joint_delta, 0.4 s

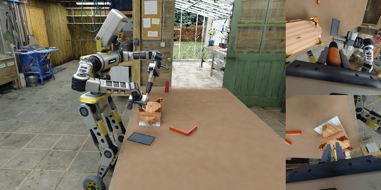R joints 76 65 -91 105 -64 55 -61, 423 -181 154, 3 64 -77, -100 5 0, 16. L joints 92 29 -86 99 -69 57 58, 431 -50 286, -3 -67 -74, -9 -74 67, 34. Torso joints 412. Base. Camera 850 -1301 646, -34 88 -32, 93 36 0

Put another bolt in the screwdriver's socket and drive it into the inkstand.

R503509504503505508497500 L508503501502503507508490 B500500500
